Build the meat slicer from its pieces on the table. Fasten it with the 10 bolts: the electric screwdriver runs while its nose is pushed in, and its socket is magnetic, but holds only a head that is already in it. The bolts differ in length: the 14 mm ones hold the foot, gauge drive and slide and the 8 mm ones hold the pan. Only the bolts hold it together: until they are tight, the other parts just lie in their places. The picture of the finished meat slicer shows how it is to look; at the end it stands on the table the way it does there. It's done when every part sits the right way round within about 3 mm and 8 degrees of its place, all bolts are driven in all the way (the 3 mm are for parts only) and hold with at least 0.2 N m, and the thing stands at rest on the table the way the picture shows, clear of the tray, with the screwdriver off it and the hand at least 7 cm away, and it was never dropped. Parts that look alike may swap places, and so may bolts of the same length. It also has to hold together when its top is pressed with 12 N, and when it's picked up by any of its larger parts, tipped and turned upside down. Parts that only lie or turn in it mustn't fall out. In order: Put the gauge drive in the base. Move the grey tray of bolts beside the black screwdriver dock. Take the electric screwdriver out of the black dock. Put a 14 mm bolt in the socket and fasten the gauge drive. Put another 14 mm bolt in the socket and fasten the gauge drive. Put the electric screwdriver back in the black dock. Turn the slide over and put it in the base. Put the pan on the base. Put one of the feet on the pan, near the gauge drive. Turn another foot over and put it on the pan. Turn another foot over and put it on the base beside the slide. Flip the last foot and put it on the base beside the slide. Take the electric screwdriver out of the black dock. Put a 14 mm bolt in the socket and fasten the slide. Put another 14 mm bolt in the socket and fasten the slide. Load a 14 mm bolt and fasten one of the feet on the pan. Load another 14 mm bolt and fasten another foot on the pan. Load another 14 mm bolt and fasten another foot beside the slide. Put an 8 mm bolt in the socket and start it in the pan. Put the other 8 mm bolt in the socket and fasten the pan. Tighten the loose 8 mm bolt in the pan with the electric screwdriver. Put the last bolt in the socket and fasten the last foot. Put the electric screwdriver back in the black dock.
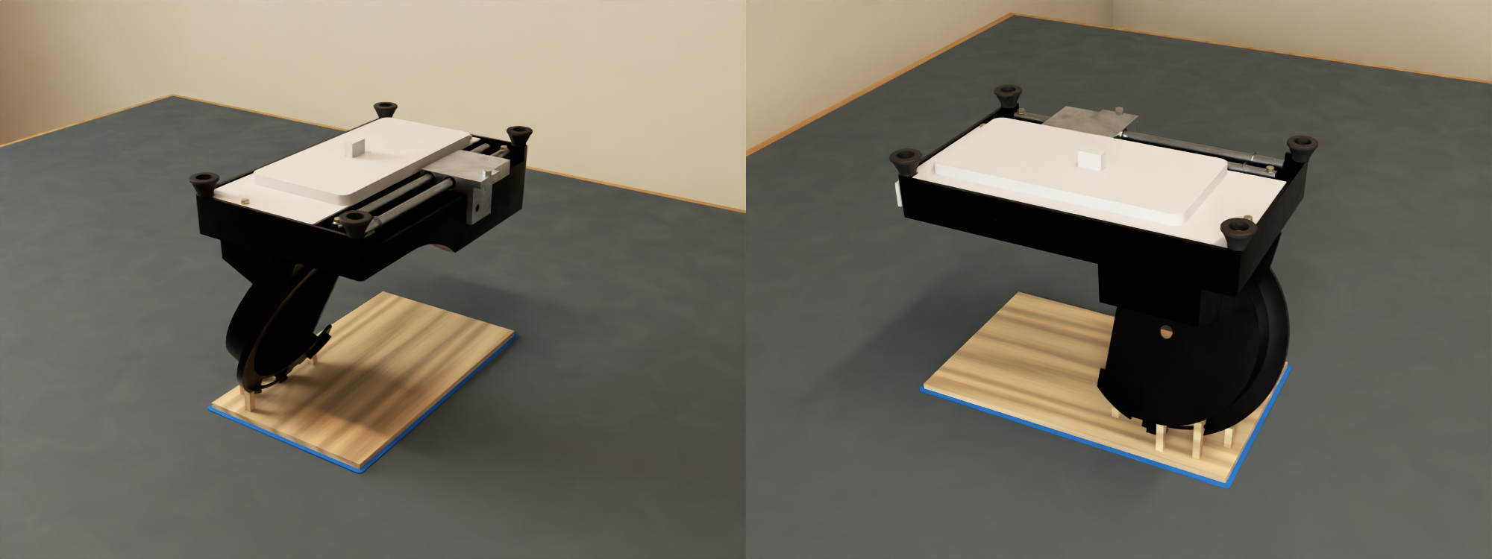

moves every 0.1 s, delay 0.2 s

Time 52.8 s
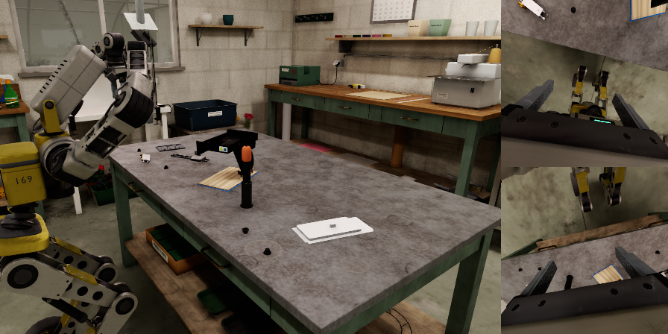C520 R412568550499600500441500581110e426547488 L373561613500600500559500419110e316540642

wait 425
R500497500 L500497500
R500491500e500491500 L500491500e500491500
R500486500e500485499 L500486500e500484501
R500482500e501481499 L500482500e499481501
R500479500e500478500 L500479500e500478501
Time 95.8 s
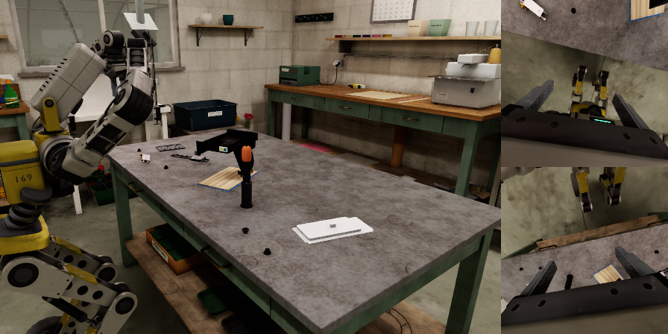C520 R413565550499600500441500581110e426545488 L373558613500600500559500419110e316538642

R500474500e500473500 L500474500e500473500
R500470500e501470500 L500470500e500469501
R500468500e502466499 L500468500e500466502
R500467500e503463499 L500466500e500462504
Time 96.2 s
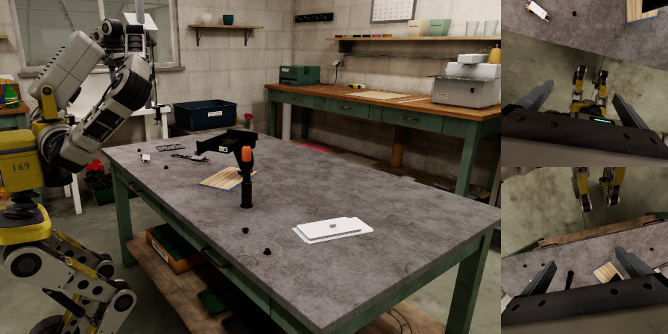C520 R413554550499600500441500581110e426536488 L373547613500600500559500419110e316528642

R499465500e506459498 L500464500e500458507
R500464500e510457499 L500464500e503456512
R500464500e515456499 L499464500e505455517
R500465499e520456500 L499464500e507454521
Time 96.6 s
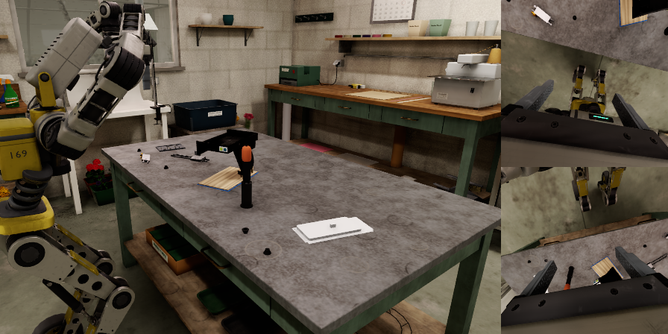C520 R412539550499600501441499581110e422522488 L373532613501600499559499419110e315515638

R500466499e525457500 L500466500e509454526
R500469499e529458501 L500468500e512455530
R501472499e532460502 L500471500e512456533
R500475499e534463502 L500475500e513459536
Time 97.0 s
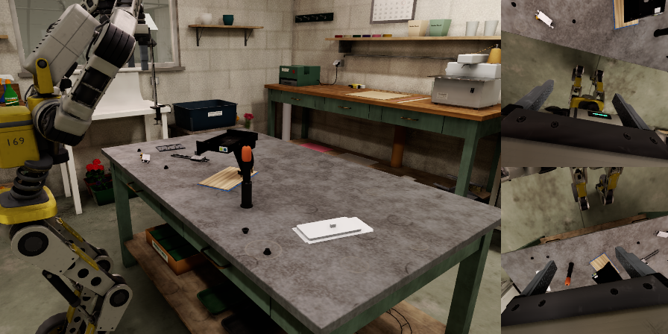C520 R412525550499600502441498581110e418508487 L373518613503600499559497419110e313502634

R500479499e536467502 L499479500e514463537
R501485499e536472502 L499484501e513468536
R501490499e533479502 L500489501e513474534
Re529485501 Le511481530
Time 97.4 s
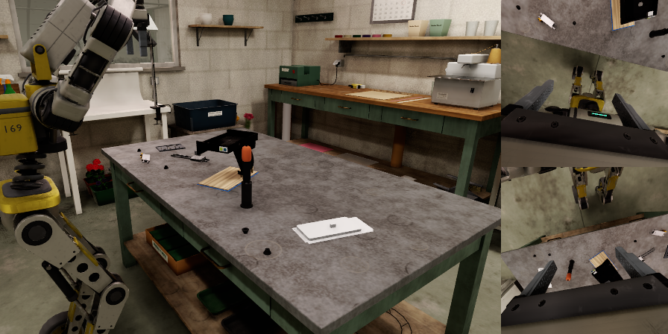C520 R412515550499600502441498581110e418498487 L373508613503600499559497419110e313492634

Re523490501 Le509487524
Re516493500 Le505491517
hold
hold
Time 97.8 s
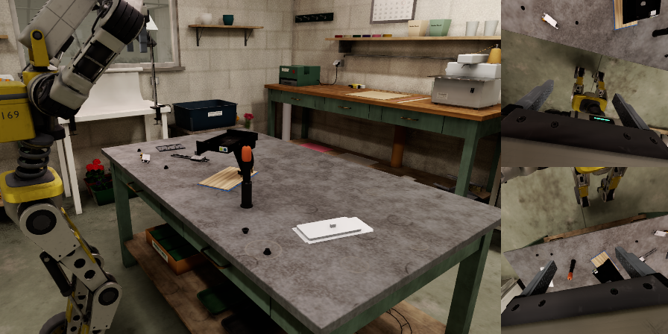C520 R413514550499600500441500581110e424494488 L373506613500600500559500419110e316487640

hold
hold
L502503504500499500500
L507514514500496499500
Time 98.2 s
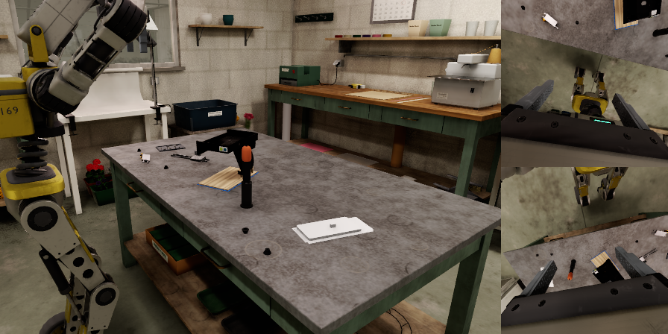C520 R413514550499600500441500581110e426493488 L373507613500600500559500419110e316486642

L513533530499492499500
L516553546499488499500
R500500501 L514572555500486499500
L507585556500486499500
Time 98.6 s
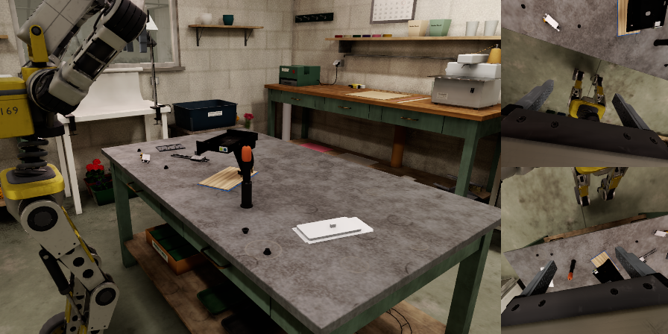C520 R413514550499600500441500581110e426493488 L377517623501600499566499425110e316490646

L497593551501488500500
L488592541501490501500e476542522
L482582528501493501500
L480564516500496500500
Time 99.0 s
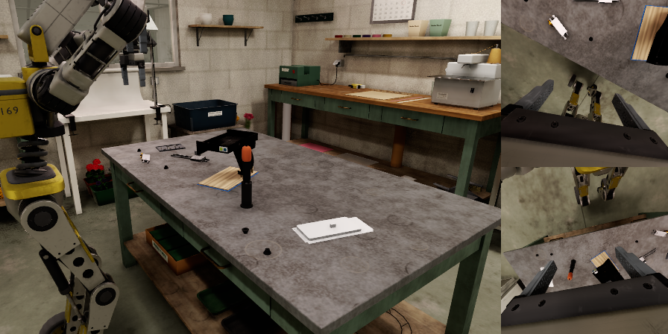C520 R413514550499600500441500581110e426493488 L378555646501600500579499439110e309509660

L485542507500498500500
L492520503
hold
hold
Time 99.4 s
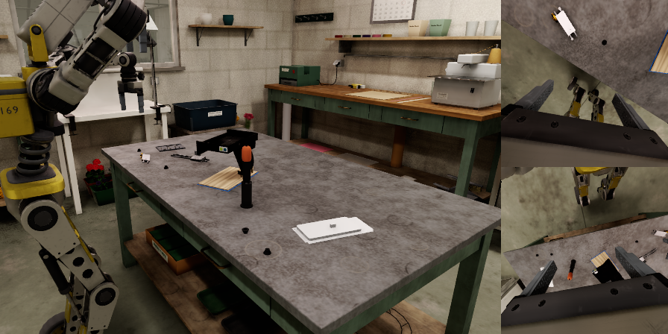C520 R412514550499600500441500581110e426493488 L371580652500600500583500444110e301522665

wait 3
R499500500
R498501502501501501500
R495502504502502504500
R492504506503504506500
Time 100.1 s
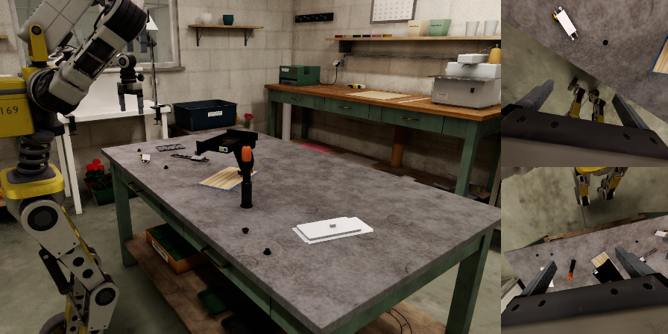C520 R412514550499600500441500581110e426493488 L371580652500600500583500444110e300522665

R489506509503505508500
R486506512504507511500e502502499
R482506514505509513500
R479505515505511515500
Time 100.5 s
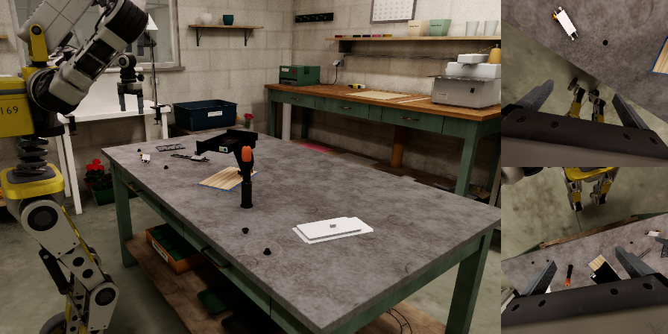C520 R409515553491600504446492584110e427494488 L371580652500600500583500444110e300522665

R476503517505512519500e503505498
R474501519504515522500
R473498520503517525500
R472494522501519528500e504507497
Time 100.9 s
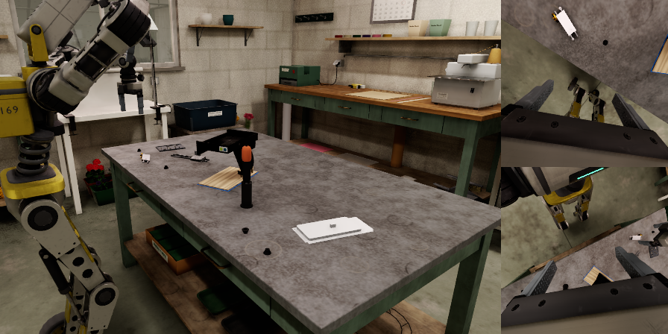C520 R400517560469594514464475590110e428495487 L371580652500600500583500444110e300522665

R473489523499522531500
R475484525497524534500
R480480526494525537500e505509496
R488477528491527540500
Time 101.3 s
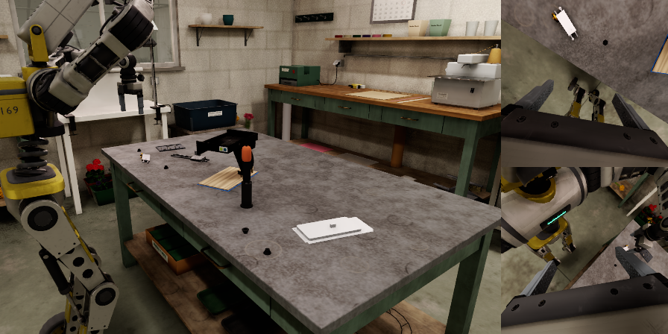C520 R388515569440575529505467594110e430498486 L371580652500600500583500444110e300523665

R495475530488528543500
R505475532485528546500e505510496
R516477534482528548500
R527482534480529550500
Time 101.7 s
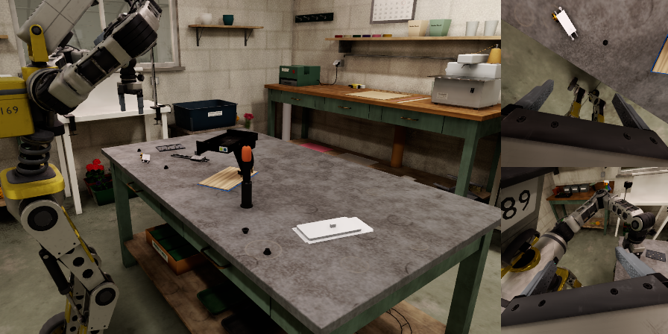C520 R382505581422537550554499584110e433503485 L371580652500600500583500444110e300523665

R538491532478529552500
R547502530476528554500
R554514527476528555500
R558528522475529555500
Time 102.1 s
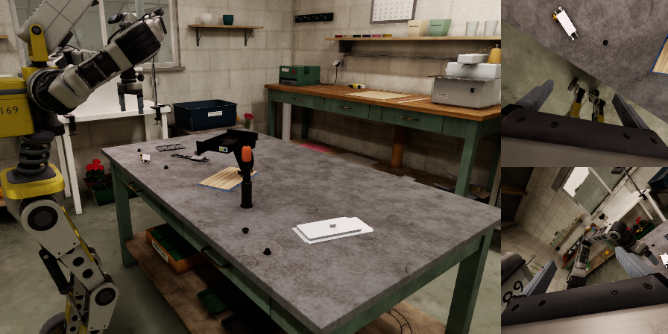C520 R393498596436501577558567547110e435507483 L371580652500600500583500444110e300522665

R559542515474529555500
R557554507475530555500
R557559498476532553500
R559556490479534550500
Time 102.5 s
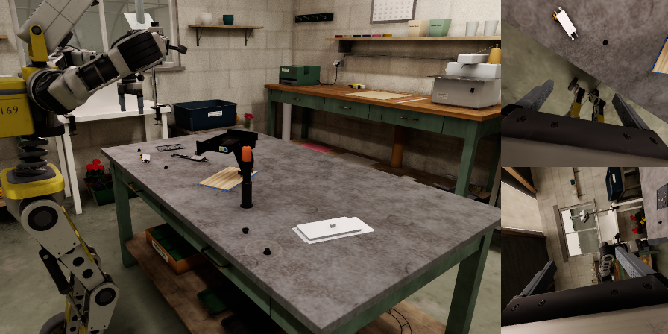C520 R418509606477498597491600500110e436512481 L371580652500600500583500444110e300522665

R557552483482535546500
R552552475483536544500
R542552468483536541500
R531551462484535538500
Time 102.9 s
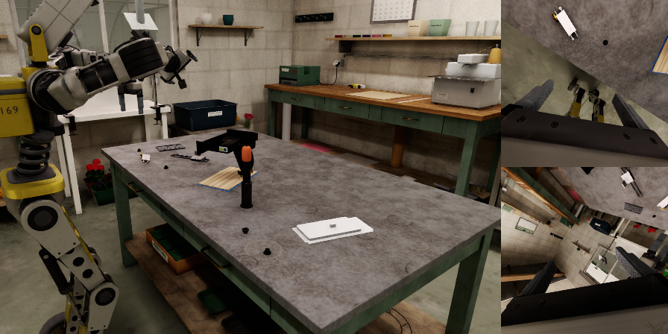C520 R443534602518529594421561496110e437516479 L371580652500600500583500444110e300522665

R520549459485535535500
R511545457485534532500
R503540456484531529500
R497535457484529526500
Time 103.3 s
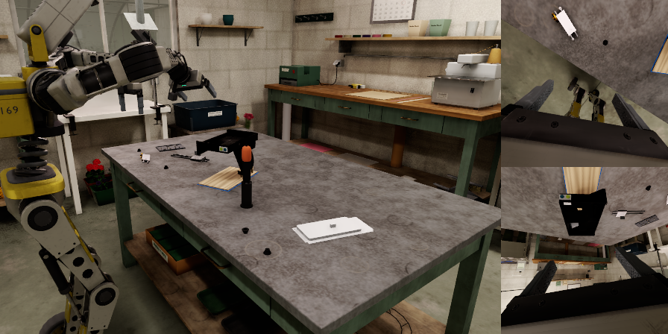C520 R457557586533566567407510536110e437518477 L371580652500600500583500444110e300522665

R493529460485527523500
R490523463486524520500
R487517466487521517500
R487513469487518514500
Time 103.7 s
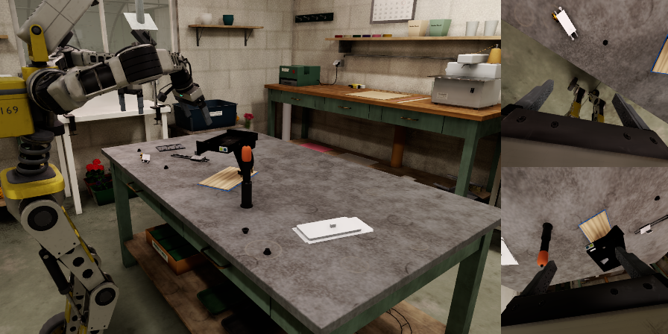C520 R456573567524591535433489574110e437519476 L371580652500600500583500444110e300522665

R488509473488515512500
R489506478490513510500
R491504483492511508500
R493503487493508506500
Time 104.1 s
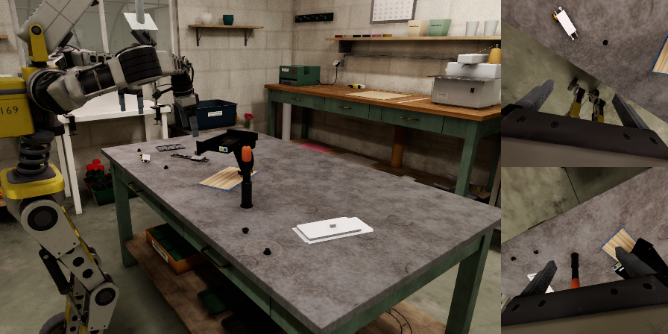C520 R450579553509599511460493591110e437520476 L371580652500600500583500444110e300522665

R494502491495505504500
R497501495498502502500
hold
hold
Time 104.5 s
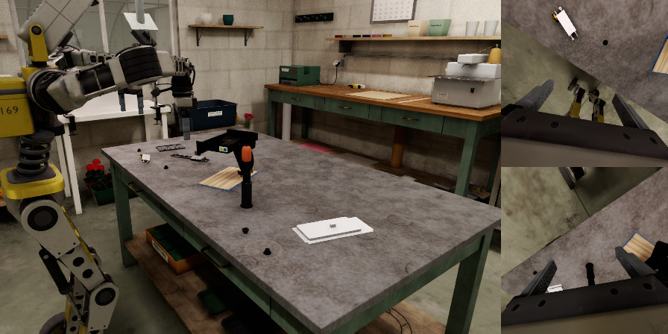C520 R447580547500600501472499596110e437520476 L371580652500600500583500444110e300522665

hold
hold
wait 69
B504500500
B515500500
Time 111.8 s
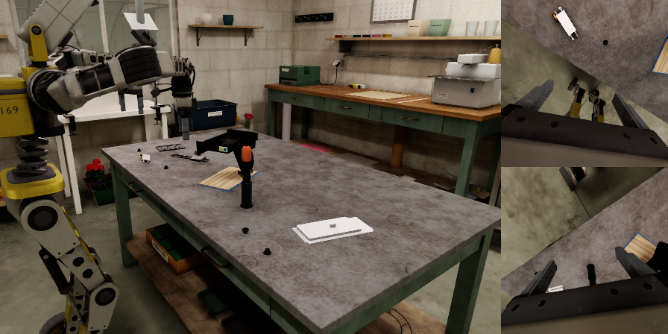C520 R447580547499600500472500596110e437520475 L371580652500600500583500444110e300522665

L501501500 B531500500
B544500500
B548500500
B544500500
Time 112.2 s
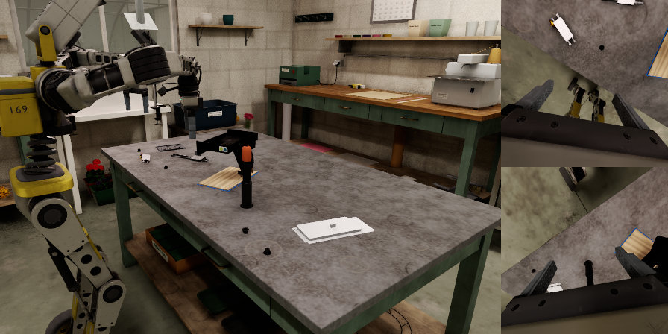C520 R454580552500600501472499596110e442520479 L378580657500600500583500444110e305522669

B532500500
B515500500
R498499497500501500500 L500499498 B502500493
R498498490500502500500 L505498496500501500500 B497500478
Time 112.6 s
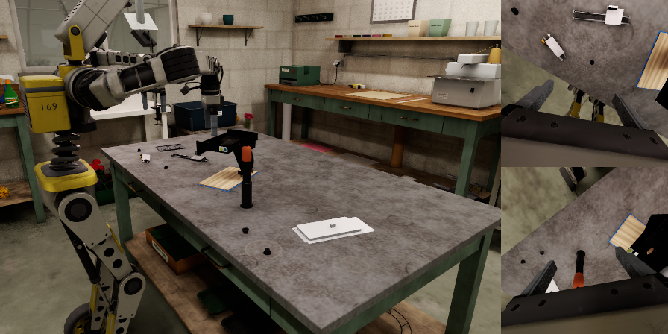C520 R469581563499600500472500596110e458520490 L393581668500600500583500444110e321522680

R500499481500504500500 L516499492500504500500 B498500460
R501501475500506500500 L524501489500506500500 B500500447
R499501474500506500500 L524500488500506500500 B501500439
R497500480500505500500 L516499489500505500500 B500500437
